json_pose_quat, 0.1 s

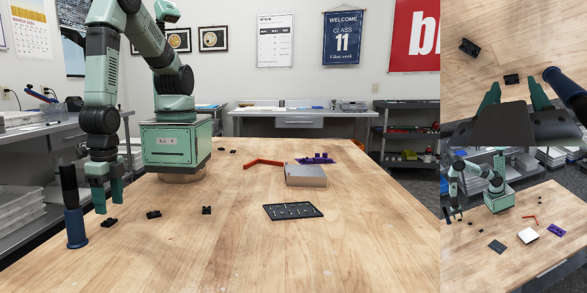R -49 -430 64, 0 0 -100, -10 -99 0, 56. Camera 391 -1065 372, -21 95 -22, 98 21 -2
{"arm": {"position": [-0.049, -0.430, 0.064], "rotation": [0.000, -0.999, 0.052, 0.001], "gripper": 0.056}}

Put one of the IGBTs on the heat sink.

{"arm": {"position": [-0.050, -0.430, 0.061], "rotation": [-0.001, -0.999, 0.052, 0.002]}}
